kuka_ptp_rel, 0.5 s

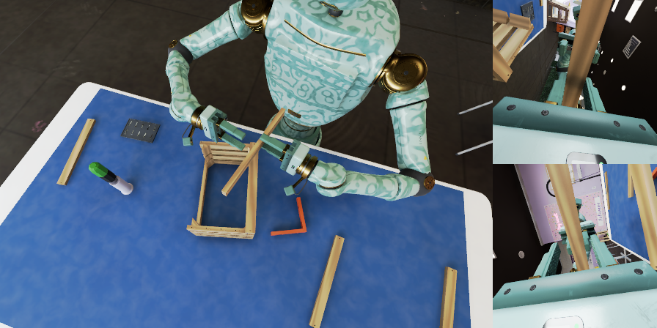R joints 60 47 -53 107 -50 49 6, 477 -51 320, 1 100 0, 0 0 -100, 55. L joints 58 44 -54 115 -59 41 18, 442 8 320, -1 -100 0, 0 0 100, 30. Torso joints 282. Base. Camera 750 132 910, -34 -20 -92, -54 84 2

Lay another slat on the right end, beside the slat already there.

R: PTP_REL {A1 1.63, A2 -2.99, A3 -2.09, A4 -0.30, A5 -1.55, A6 -2.48, A7 2.43}
L: GRIP(20.3)
